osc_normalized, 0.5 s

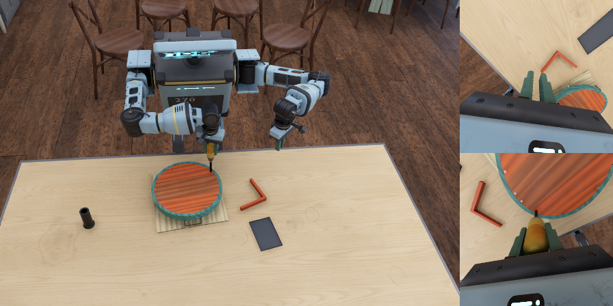R 423 51 209, 0 0 -100, -30 -96 0, 35. L 461 340 256, 0 0 -100, 71 -71 0, 13. Base. Camera 1692 -21 1495, -69 8 -71, 10 100 3

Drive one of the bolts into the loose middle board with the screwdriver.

[0.000, -0.001, -0.008, 0.000, 0.000, 0.000, 0.63, 0.000, 0.000, 0.000, 0.000, 0.000, 0.000, 0.76, 0.000, 0.000, 0.000]
